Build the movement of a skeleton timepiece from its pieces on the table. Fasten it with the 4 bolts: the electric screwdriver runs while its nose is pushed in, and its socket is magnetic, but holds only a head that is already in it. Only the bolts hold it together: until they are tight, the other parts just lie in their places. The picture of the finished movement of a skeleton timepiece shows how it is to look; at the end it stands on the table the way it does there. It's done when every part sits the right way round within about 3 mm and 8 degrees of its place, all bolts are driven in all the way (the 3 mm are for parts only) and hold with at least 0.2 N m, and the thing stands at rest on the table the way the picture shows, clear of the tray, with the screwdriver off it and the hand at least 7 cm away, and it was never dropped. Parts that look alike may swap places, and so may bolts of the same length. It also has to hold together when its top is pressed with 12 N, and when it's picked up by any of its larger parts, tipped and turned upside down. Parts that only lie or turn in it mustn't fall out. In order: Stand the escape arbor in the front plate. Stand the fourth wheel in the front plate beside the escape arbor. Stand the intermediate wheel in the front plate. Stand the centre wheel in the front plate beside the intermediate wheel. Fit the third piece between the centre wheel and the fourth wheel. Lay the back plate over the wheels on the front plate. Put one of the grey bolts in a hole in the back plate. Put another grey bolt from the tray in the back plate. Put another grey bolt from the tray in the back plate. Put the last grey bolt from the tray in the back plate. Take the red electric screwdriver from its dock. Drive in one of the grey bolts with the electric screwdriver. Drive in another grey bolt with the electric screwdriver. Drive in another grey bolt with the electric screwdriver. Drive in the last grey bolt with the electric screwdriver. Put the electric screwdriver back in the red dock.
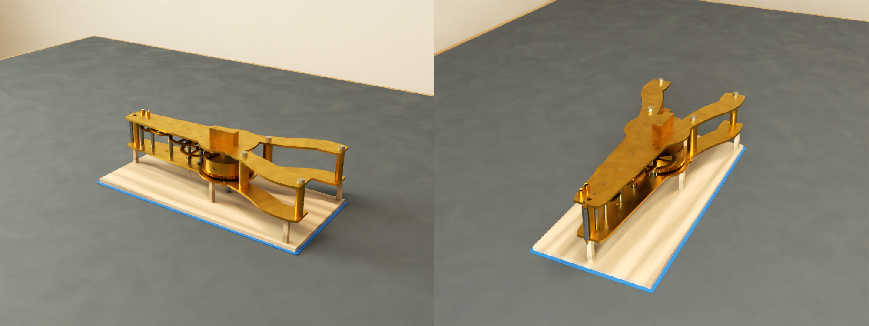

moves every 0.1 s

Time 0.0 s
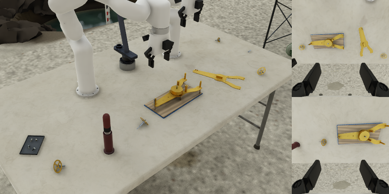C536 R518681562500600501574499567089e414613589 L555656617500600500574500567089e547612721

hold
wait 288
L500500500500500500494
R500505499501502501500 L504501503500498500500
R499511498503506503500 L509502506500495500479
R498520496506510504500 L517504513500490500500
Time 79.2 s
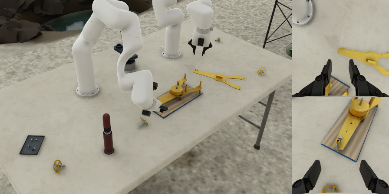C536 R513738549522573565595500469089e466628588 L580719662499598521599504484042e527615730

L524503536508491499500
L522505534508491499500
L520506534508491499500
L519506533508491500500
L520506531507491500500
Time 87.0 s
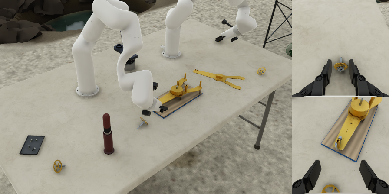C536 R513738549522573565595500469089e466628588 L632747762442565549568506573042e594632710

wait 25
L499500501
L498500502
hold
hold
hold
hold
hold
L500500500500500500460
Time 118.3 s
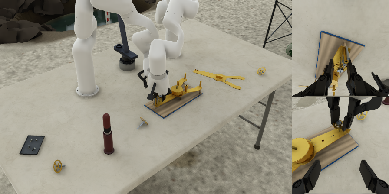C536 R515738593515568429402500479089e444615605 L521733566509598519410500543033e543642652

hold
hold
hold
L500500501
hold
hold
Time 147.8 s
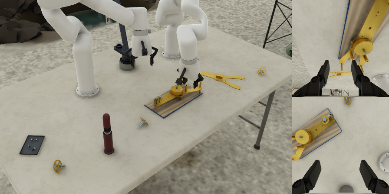C536 R496705597506597477402501479089e389618600 L562718578516597520421501561053e554627668

R481468503516500505500 L550496514501507499506
R484473503513500504500 L552495514501506500500
R487481503510500503500 L553493514502506500500
R491487502508500503500 L551494513502507499503
R495491502505500502500 L548494513501507499505
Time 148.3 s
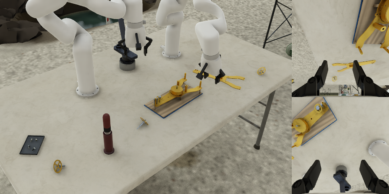C536 R488692599501600498402501479089e381623596 L590715585519596520429500571063e560624674

L548496516501506500500
R499499500501501501500 L545499519501506500500
L538502521501506499500
L536504525501506499500
L533507527501505499500
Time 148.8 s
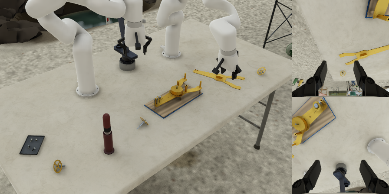C536 R488691599500600501402500479089e381623596 L613716597522596520438498579064e564622680

L529507526500505499500
L526507526500505500500
L529506528501505499500
L528506528501505499500
L525506526500505500500
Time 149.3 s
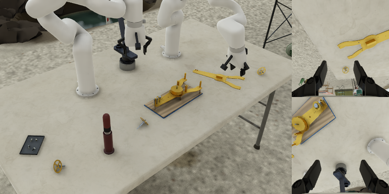C536 R488691599500600501402500479089e381623596 L628719612525595518446498584064e564620686

L528507527500504499500
L526509526501505499500
L524508522501505499500
L527508524500505499500
L526509525500505500500
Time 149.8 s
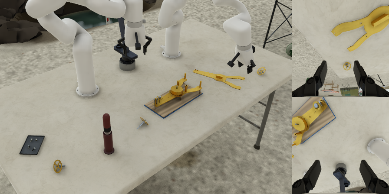C536 R488691599500600501402500479089e381623596 L642723626528594517454498589064e567619690

L527508526501505500500
L530508527501505499500
L530509527500505499500
L528507526500505499500
L529504527500505499500
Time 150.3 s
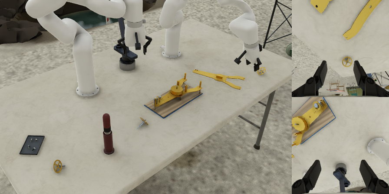C536 R488691599500600501402500479089e381623596 L658728640531594515463497593064e571620693

L527506526500505499500
L527506524500504499500
L525505523501504499500
L521503518500504499500
L514503512
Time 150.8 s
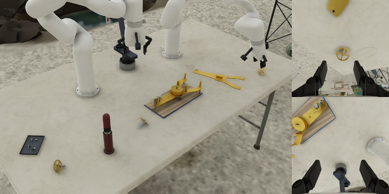C536 R488691599500600501402500479089e381623596 L670730652533593514470496595064e576621695

L509503510500501500500
L504500503
hold
hold
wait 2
L500500500
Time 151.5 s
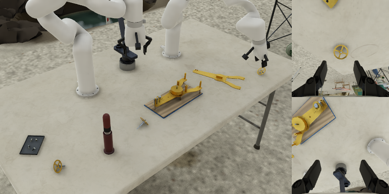C536 R488691599500600501402500479089e381623596 L673731655533593513472497596064e577622695

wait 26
L501503501
L501507501
L503515503499501500500
L505521503498502499500
L506525505498502500500
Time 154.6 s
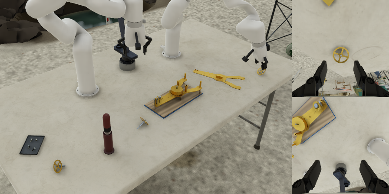C536 R488691599500600501402500479089e381623596 L675737656534593512473498596064e580624695

L505523503498502500500
L505518502
L504515502
L503511501
L503508501
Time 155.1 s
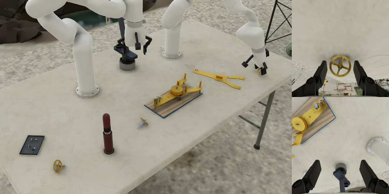C536 R488691599500600501402500479089e381623596 L677746657534594510474499597064e586628693

L502506500
hold
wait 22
L500500500500500500460
L500500500500500500460
L500500500500500500460
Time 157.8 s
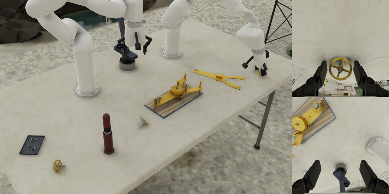C536 R488691599500600501402500479089e381623596 L677748657534594510474499597063e587629692

hold
L500500500500500500460
L500500500500500500490
L500500500500500500490
L500500500500500500490
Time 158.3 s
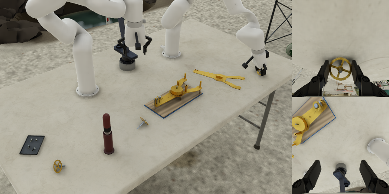C536 R488691599500600501402500479089e381623596 L677748657534594510474499597053e587629692

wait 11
L500498500
L501494500
L501487499
L500480499
L499476499
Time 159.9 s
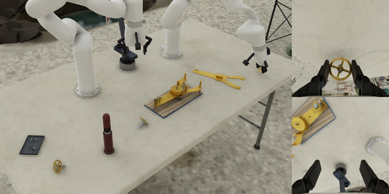C536 R488691599500600501402500479089e381623596 L678741657534594509474500597053e585627694

L500478501
L500483501
L501487500
L501493500
hold
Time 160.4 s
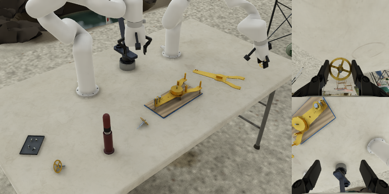C536 R488691599500600501402500479089e381623596 L678734657534594510474499597053e581624696

hold
hold
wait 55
L497499499
L492498497499499501500
L484496492499497502500
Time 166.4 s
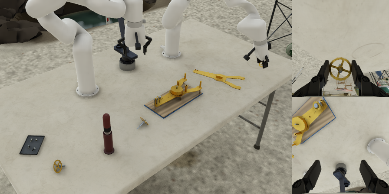C536 R488691599500600501402500479089e381623596 L676734657533594509474500597053e580623696

L474494487499495503500
L465492480499494505500
L460490478499494506500
L456490477498493507500
L455489474498492506500
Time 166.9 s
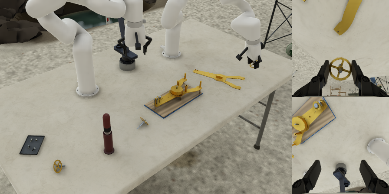C536 R488691599500600501402500479089e381623596 L657729646524597509463500593053e571618697

L456491476498492506500
L454492476498493507500
L456492477497493507500
L455491476497492507500
L457490477497492506500
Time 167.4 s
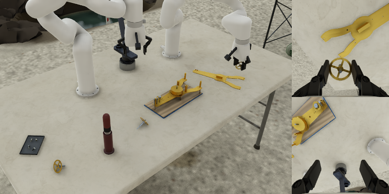C536 R488691599500600501402500479089e381623596 L636725634513599507451500587053e562615698

L456489477497493506500
L454490476496493506500
L454492475496493506500
L455495474496492506500
L455496474496492506500
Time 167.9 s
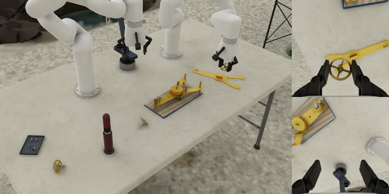C536 R488691599500600501402500479089e381623596 L609720619501600500438500579053e555614699

L455498476495493506500
L457498476494493506500
L456499475495493507500
L456499474494492507500
L458499474494492506500
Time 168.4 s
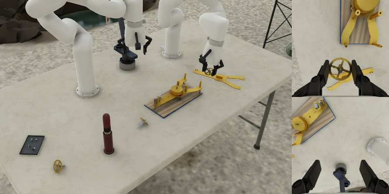C536 R488691599500600501402500479089e381623596 L585719605490599490428499569053e551613698

L457500475493492506500
L455500475493493505500
L454501475493493505500
L453500474493493505500
L452499476493492505500
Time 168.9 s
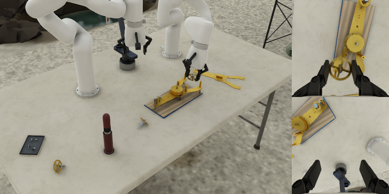C536 R488691599500600501402500479089e381623596 L560719591482596477419499558053e549613696

L454499477493492505500
L456502476493493505500
L462507478493494503500
L474514484495495502500
L484522491497497502500
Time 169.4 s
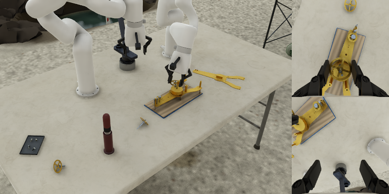C536 R488691599500600501402500479089e381623596 L540721580480591465412499548053e550615689

L496523497
L498521500499500500500
L500516501
L501511500
hold
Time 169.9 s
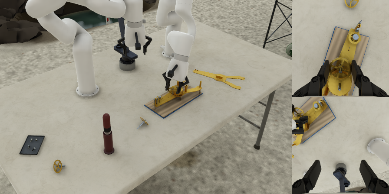C536 R488691599500600501402500479089e381623596 L538732579479590462412499547053e553618683

hold
hold
hold
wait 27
L501501501
L503503504
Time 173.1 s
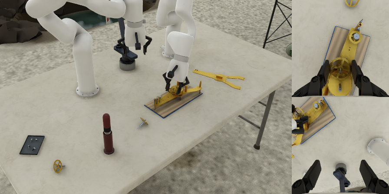C536 R488691599500600501402500479089e381623596 L538732579479590462412499547053e553618682

L505505506500499500500
L505505506
L503504504
L501502502
hold
hold
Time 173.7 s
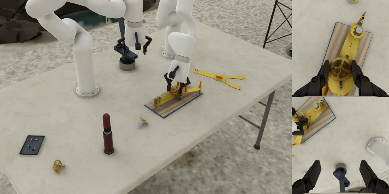C536 R488691599500600501402500479089e381623596 L540734581480590462411499546053e554618683

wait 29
L499500500
hold
hold
L501500501
hold
hold
hold
hold
hold
L500500500
hold
L500500499
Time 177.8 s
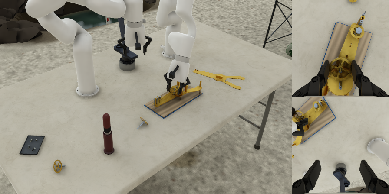C536 R488691599500600501402500479089e381623596 L539734581480590462411499546053e554618683

hold
hold
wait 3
L499500500
hold
L498501500
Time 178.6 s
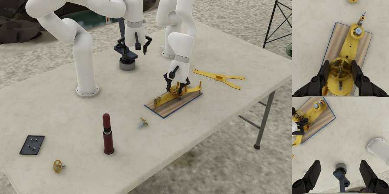C536 R488691599500600501402500479089e381623596 L539734581480590462411500546053e554619683

hold
L500500500
hold
hold
hold
L501499500
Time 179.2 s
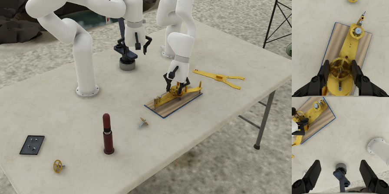C536 R488691599500600501402500479089e381623596 L539734581480590462411499546053e554619682

L501498501
L501499500
hold
hold
hold
